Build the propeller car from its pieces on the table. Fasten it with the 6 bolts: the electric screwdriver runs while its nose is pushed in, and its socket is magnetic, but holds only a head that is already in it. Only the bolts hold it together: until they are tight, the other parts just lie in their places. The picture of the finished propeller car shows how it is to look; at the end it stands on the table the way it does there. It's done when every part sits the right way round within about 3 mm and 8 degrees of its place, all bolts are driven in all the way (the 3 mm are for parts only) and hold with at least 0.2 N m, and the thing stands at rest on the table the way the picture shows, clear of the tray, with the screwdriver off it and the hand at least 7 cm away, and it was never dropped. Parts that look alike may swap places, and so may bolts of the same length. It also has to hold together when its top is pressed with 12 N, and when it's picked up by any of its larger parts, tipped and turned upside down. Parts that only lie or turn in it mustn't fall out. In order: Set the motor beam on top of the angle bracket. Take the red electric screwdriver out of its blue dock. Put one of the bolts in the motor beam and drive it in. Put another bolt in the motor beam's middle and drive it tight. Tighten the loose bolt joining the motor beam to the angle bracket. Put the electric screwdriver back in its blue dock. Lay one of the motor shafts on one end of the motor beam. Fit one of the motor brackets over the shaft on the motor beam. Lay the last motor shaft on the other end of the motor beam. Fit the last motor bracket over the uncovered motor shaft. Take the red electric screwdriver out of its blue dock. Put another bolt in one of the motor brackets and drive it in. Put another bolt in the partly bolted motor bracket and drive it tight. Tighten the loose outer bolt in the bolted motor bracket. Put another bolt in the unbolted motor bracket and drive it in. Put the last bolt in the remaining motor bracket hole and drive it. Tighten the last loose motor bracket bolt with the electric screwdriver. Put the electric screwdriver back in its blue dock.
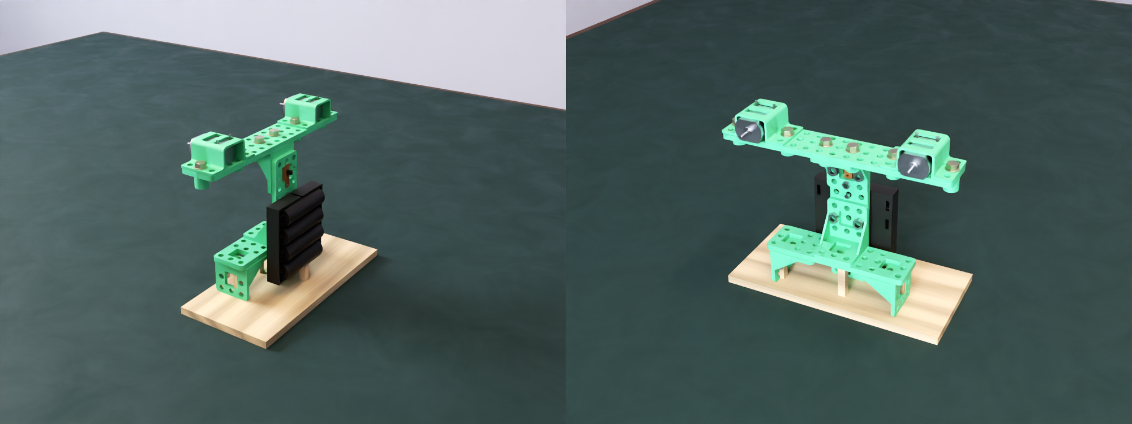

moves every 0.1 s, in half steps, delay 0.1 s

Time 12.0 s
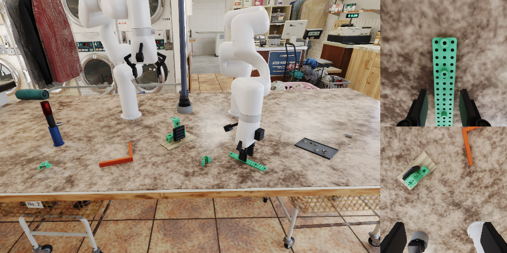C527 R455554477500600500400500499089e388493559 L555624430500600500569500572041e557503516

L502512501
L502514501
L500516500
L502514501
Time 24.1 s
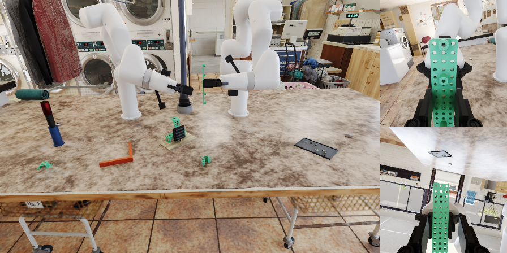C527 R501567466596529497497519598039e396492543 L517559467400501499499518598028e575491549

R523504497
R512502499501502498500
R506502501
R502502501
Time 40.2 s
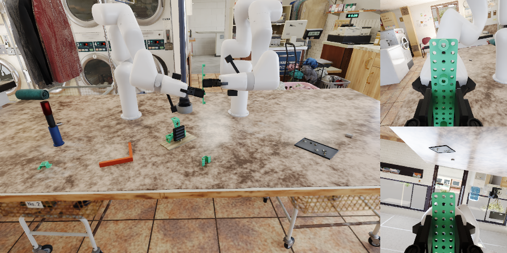C527 R511569465597525496500518598028e412492542 L517560467400500499499518598030e575491549

hold
hold
R498498499 L502502501
R487498499499498502500 L508502502
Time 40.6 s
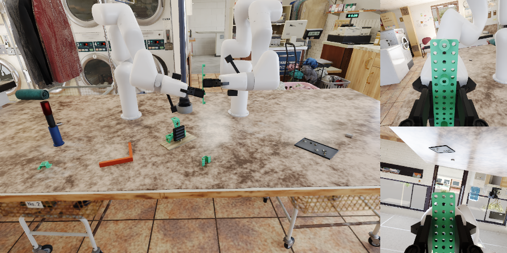C527 R511569466597525496500518598028e412492542 L517560467400500499499518598037e575491549

R473502501498498508500 L517502501
R461514504492498527500e435500499 L533504500503500497500
R456526510483494547500 L549508498509498495500
R452530509478492563500 L568514496517496488500
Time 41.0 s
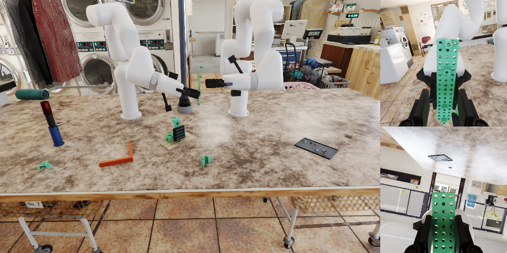C527 R505571466593537496496521598028e406491542 L522560467400501499499516599037e575491548

R453532507475490568500 L579524495527496479475
R455530506476490566500 L588530490537494471500
R455530506478488567500 L592540487545492464500
R455532508480486568500 L596544487549488461500
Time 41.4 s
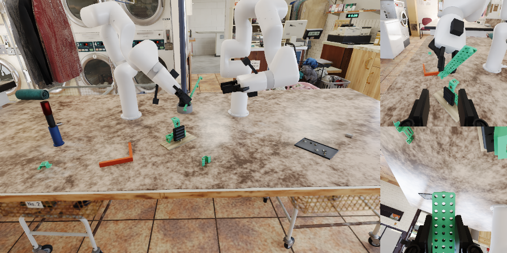C527 R495578468566574492476531592028e397492545 L539566466402518497495494600035e577491549

R452536509484484568500 L596546487550484459500
R448540507488482569500 L600546489550480459500
R447538506490482570500 L596544491548478458500
R449536505491482568500 L597544494546474457500
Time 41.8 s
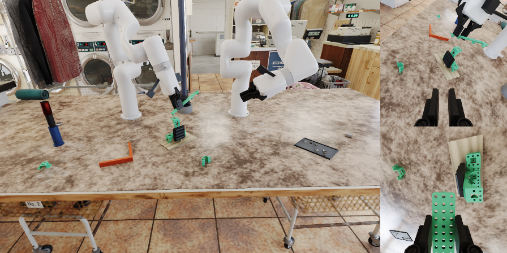C527 R484586470520597488448521583028e404491549 L562577463413550496473459587012e577491548

R454532503491484562500 L594540492543472458500
R463532505496488551500 L599542490541468459500
R472532505498490539500 L602542489539464458500
R484532501498494523500 L602542489534462459500
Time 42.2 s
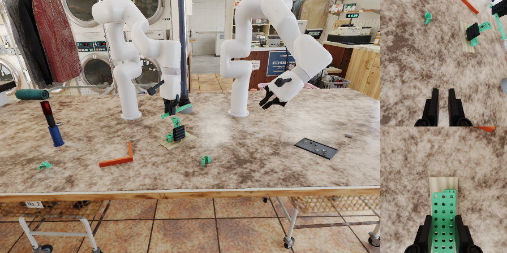C527 R477592471488598484437505577028e410491547 L581585462429571497446449566012e578491547

R495532502499498513500 L598542488530460459500
R497524501499500506500 L602544488528456458500
R498514499 L599542486525454459500
L602544489522452457500
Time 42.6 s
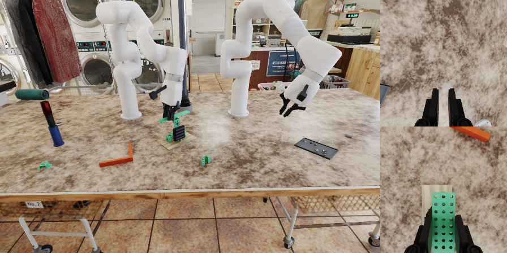C527 R475598471480596483435500576028e416492544 L605594460457590497413460529012e579492542

L599544490519452458500
L597540490514452460500
R500500500 L595542489511452461500
L580542493507460466500
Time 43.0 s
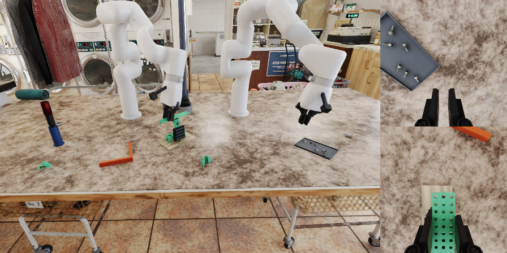C527 R475598471480597483435500576028e416492544 L624602458481598498402481496012e579493537

L562542495506468472500e495512463
L538540498505478480500
L519534498501488487500
L507526499
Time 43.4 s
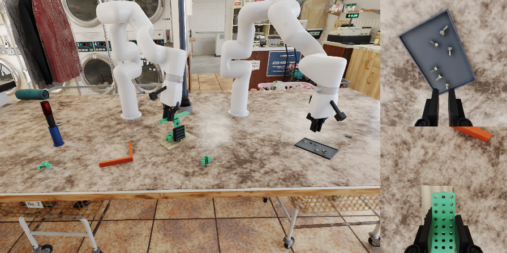C527 R475598471480597483435500576028e416492544 L636611457499600500403500474012e579496528

L500516500
L498506499
hold
hold
hold
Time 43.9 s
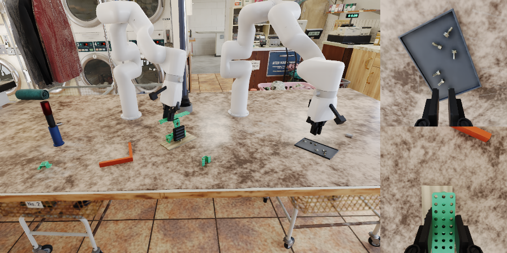C527 R475598471480597483435500576028e416492544 L636613457500600500403500474012e579496527

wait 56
R499502502
R499504502
R499506502
R500506500
R500506500
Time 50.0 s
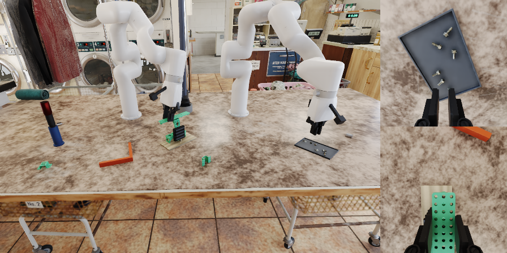C527 R475599471480597483435500576028e416492544 L636613457500600500403500474012e579496527

R501504498
R500504500
R500504500
R500506500
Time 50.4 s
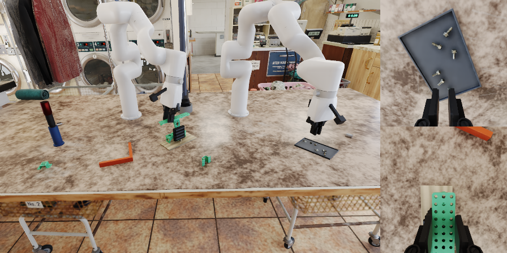C527 R475600471480597483435500576028e417492544 L636613457500600500403500474012e579496527

hold
hold
R497506501
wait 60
R497504501
R495504502
hold
R497502501
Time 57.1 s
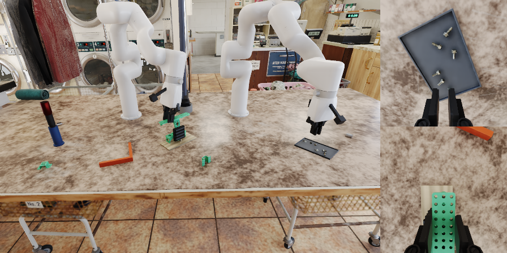C527 R475600471480597483435500576028e416492544 L636613457500600500403500474012e579496527

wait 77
R500502500500500500515
R500502500500500500510
hold
hold
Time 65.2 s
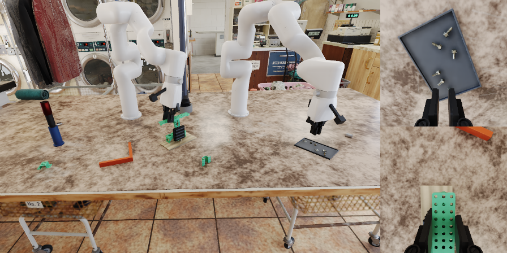C527 R475600471480597483435500576030e417492544 L636613457500600500403500474012e579496527

R500500500
R500500500
R500498500
R501490503 L499502497
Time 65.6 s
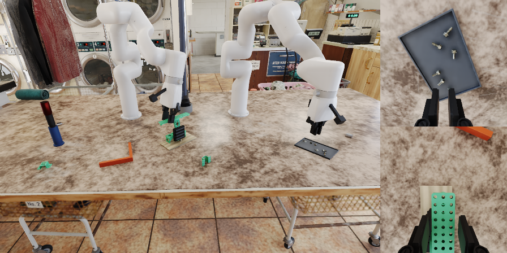C527 R475601471480597483435500576038e417492544 L636613457500600500403500474012e579496527

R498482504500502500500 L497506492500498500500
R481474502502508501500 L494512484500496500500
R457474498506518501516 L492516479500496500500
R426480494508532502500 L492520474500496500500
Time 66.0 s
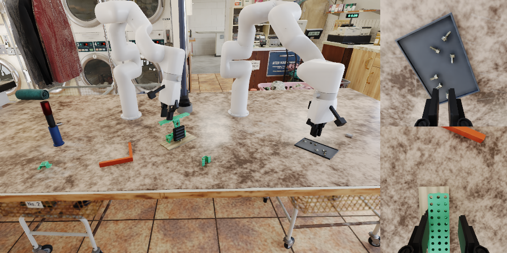C527 R470596471479597486440499580039e413491546 L635615455500600500404500472012e579497523

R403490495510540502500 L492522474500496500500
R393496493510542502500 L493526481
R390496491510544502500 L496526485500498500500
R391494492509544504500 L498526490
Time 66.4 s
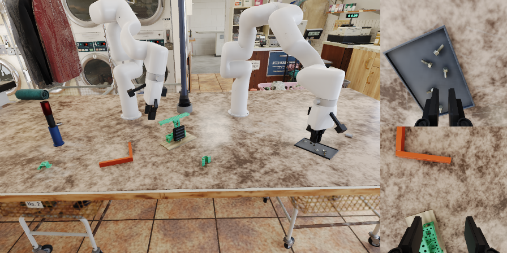C527 R452594470476597498463493593054e407491548 L634620450500600500405500470012e579500519

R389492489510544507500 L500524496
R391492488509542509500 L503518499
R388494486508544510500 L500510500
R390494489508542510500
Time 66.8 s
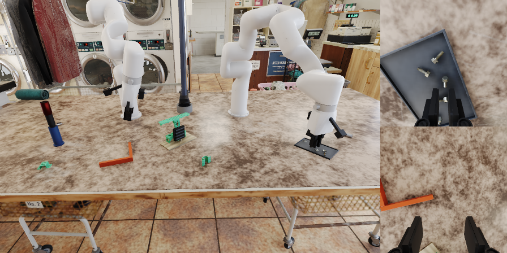C527 R429593468473596512495486599054e403491549 L634624450500600501405500470012e580502515

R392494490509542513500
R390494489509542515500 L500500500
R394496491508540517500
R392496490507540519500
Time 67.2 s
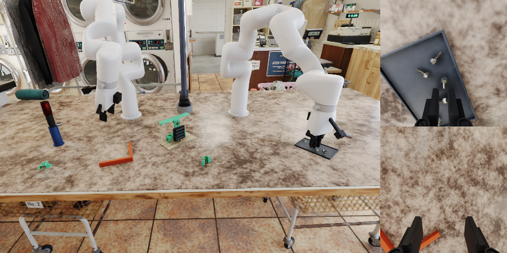C527 R403592465471591528530481593054e405491544 L633624449500600500405500470012e580502515

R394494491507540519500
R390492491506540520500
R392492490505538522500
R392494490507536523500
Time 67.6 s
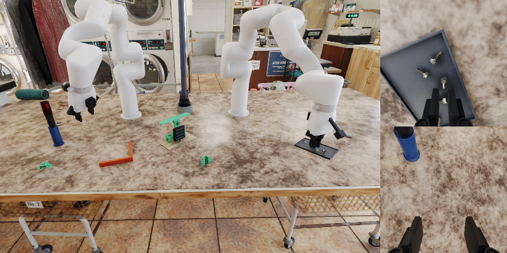C527 R380590463468585541559483579054e409493534 L633625449500600500405500470012e580502515

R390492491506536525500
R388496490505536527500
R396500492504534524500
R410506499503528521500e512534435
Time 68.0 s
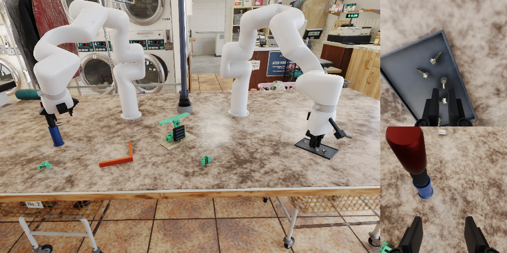C527 R359589462466578552577491563054e412497523 L633625449500600500405500470012e580502515

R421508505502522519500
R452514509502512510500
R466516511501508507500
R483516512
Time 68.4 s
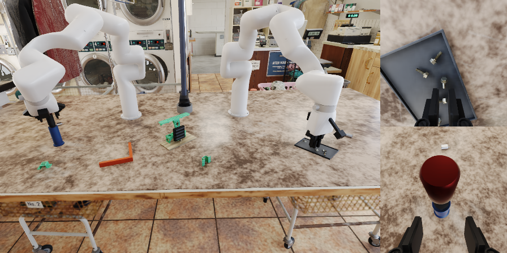C527 R345591463467574559586499551054e413503513 L633625449500600500405500470012e580502515

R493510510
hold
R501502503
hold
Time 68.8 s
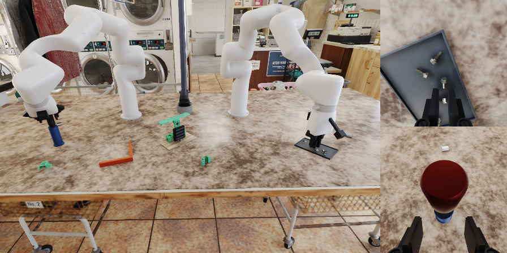C527 R343593464466573559587500550054e413503512 L633625449500600500405500470012e580502515

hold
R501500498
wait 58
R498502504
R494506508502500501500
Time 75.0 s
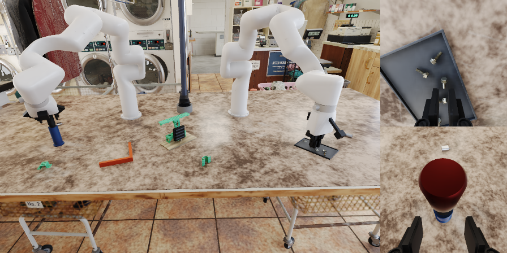C527 R343593465466573559587500550054e413503512 L633625449500600500405500470012e580502515

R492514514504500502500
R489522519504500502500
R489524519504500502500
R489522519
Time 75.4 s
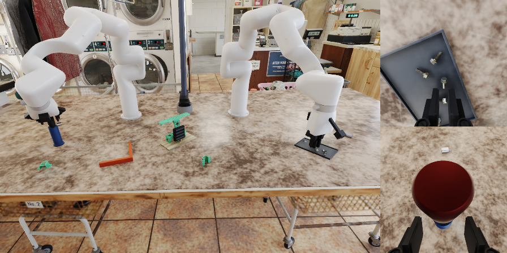C527 R342597468465572561587500550054e413504511 L633625449500600500405500470012e580502515

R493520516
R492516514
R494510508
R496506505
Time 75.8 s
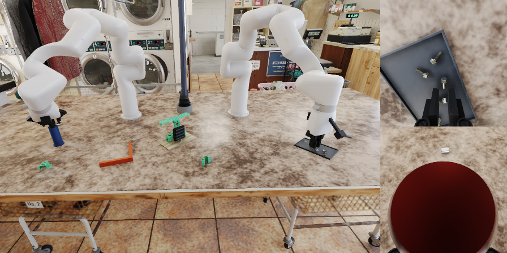C527 R340601471465571561587499550054e412504511 L633625449500600500405500470012e580502515

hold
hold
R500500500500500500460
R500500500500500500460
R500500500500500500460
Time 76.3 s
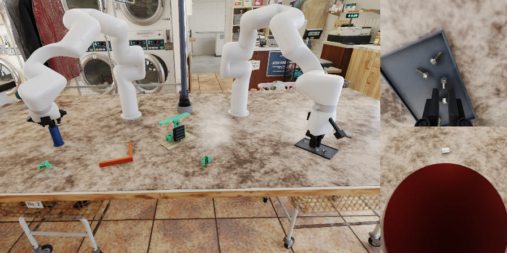C527 R339601471465571561587499550054e412504511 L633625449500600500405500470012e580502515

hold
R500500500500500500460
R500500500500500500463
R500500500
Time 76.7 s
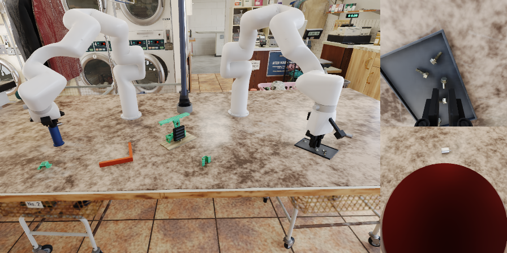C527 R339601471465571561587499550030e412504511 L633625449500600500405500470012e580502515

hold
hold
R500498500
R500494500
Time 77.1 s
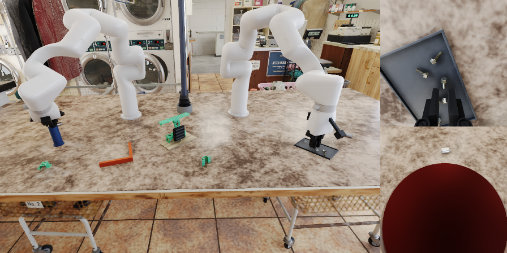C527 R339601471465571561587499550030e412504511 L633625449500600500405500470012e580502515

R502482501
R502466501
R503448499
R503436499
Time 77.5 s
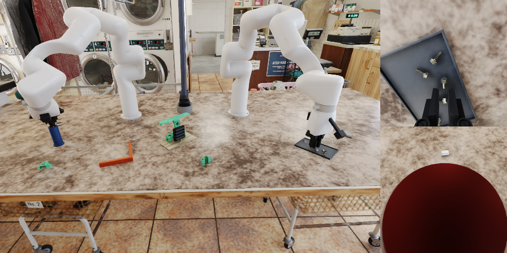C527 R340595472465571561587499550030e412502514 L633625449500600500405500470012e580502515

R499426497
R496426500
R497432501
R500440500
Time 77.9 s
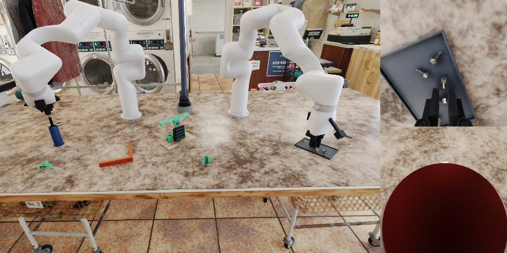C527 R339582471465571561587500550030e410499519 L633625449500600500405500470012e580502515

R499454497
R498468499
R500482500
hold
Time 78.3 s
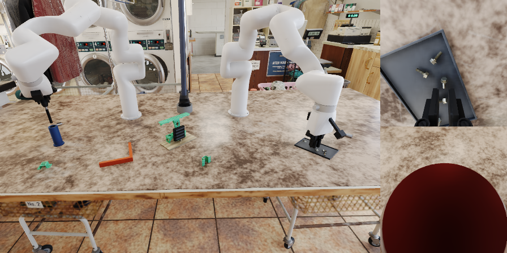C527 R339573471465571561587499550030e409497522 L633625449500600500405500470012e580502515

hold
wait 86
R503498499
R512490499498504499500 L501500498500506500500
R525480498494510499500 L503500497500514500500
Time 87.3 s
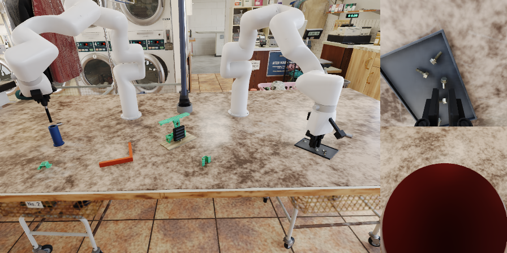C527 R340573471465571561587499550030e409497523 L633625449500600500405500470012e580502515

R553478500486522502500 L508498497500528500500
R584486503479536503500 L512494497500542500500
R602490503473542501500 L516492494498552499500
R607488503473546501500 L514492493500560500500
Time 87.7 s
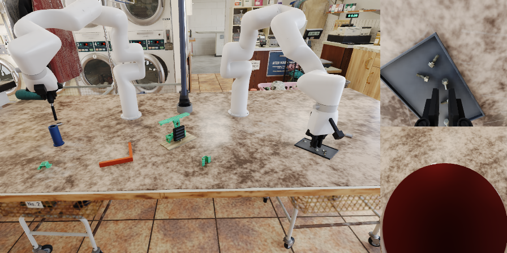C527 R353570471475578557595506532030e407494532 L635624449500600500400500494012e582502515

R607486503474548499500 L517494497500562500500
R607488501477548498500 L516494494500562500500
R605488502479548497500 L516492494500562500500
R609488502482550496500 L514490493499564502500
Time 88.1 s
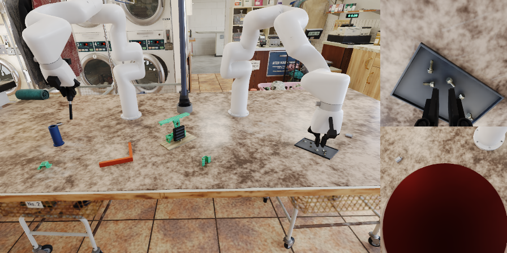C527 R372567472491587548600510501030e403491542 L638623448501600500406501533012e584502516

R610488504485550495500e461500557 L516490494499562502500
R608488505485550493500 L514490493500562500500
R606490504489550491500 L516492494500562500500
R611488502490552489500 L519492493500562500500
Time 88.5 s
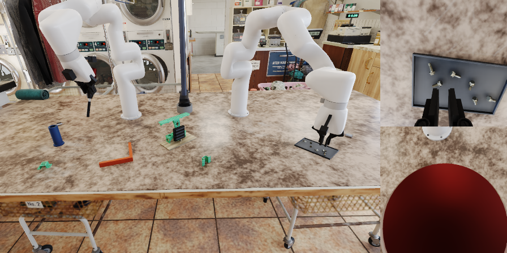C527 R395565473509592537593505465030e395491554 L641621446500600500430500572012e587503516

R609488502492552488500 L519494493500558500500
R609488502493552486500 L512498492500554500500
R611486502496552485500 L512504497500544500500
R607482501499552484500 L507514499500532500500
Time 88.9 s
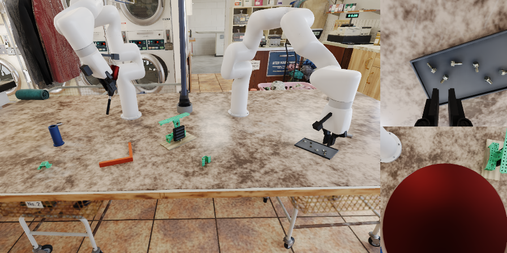C527 R421563473530593523571495429030e390493565 L645620444500600500471500596012e591504516

R607480503501550483500e482512534 L503520497500520500500
R608480503503550479500 L503524499500510500500
R610484504506550478500 L501518498
R609488502508550477500 L501512503500502500500
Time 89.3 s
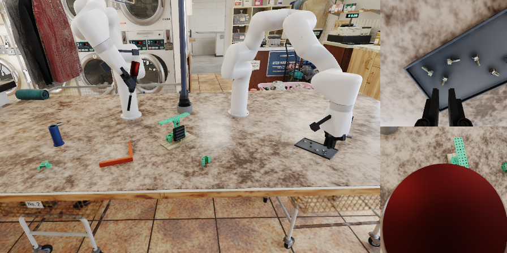C527 R440560474545589513544490411030e388495570 L646623444500600500484500599012e592505515

R607490501509548476500 L500506500
R606488500510546474500 L500502500
R598488503510542474500
R587486502508538477500
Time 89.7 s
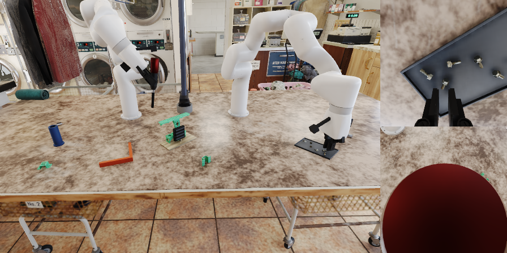C527 R466557475562578499506494400030e388496573 L646625444500600500485500599012e593506514

R564488501506530483500e493502501
R540490499503520488500
R516494499502510492500
hold
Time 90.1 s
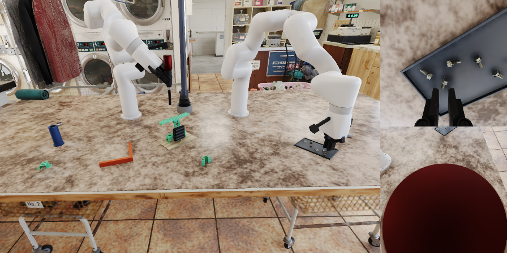C527 R477556475569572491487499401030e387496574 L646625444500600500485500599012e593506514

hold
hold
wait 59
L500502500
L498504499
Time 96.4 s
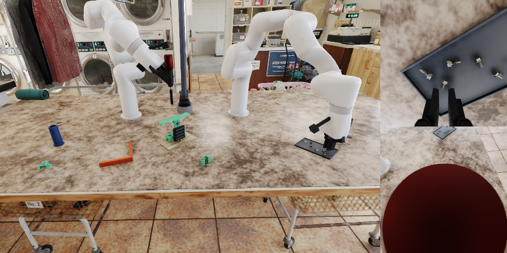C527 R478555475570571490486500401030e387496574 L646625444500600500485500599012e593506514

L498510499
L498512499
L500512500
L502510501
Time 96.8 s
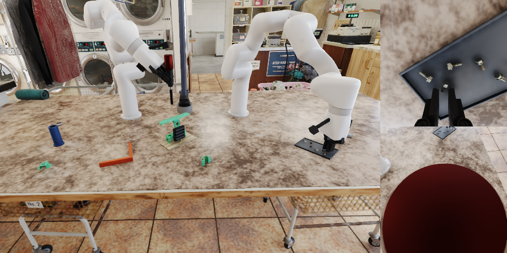C527 R478555475570571490486500401030e387496574 L646627444500600500485500599012e593506513

L502508501
hold
hold
L500502500500502500494
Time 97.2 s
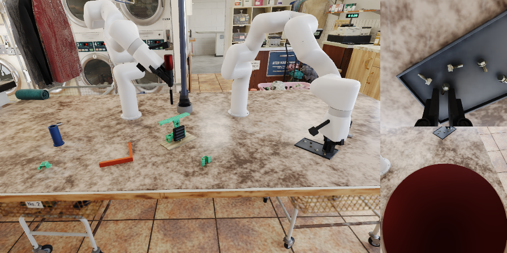C527 R478555475570571490486500401030e387496574 L646628444500600500485500599012e593507513

L500502500500500500494
L500502500500500500494
hold
hold
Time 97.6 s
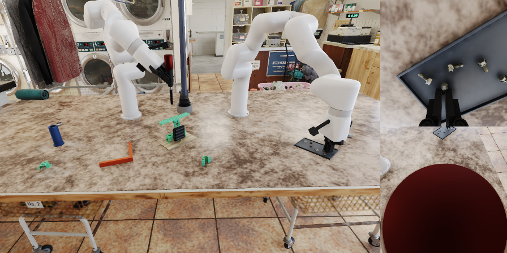C527 R478555475570571490486500401030e387496574 L646628444500600500485500599004e593507513

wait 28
L500502500
hold
hold
hold
hold
hold
hold
hold
hold
hold
hold
hold
hold
hold
hold
hold
hold
L500500500
L500496500
L500488500
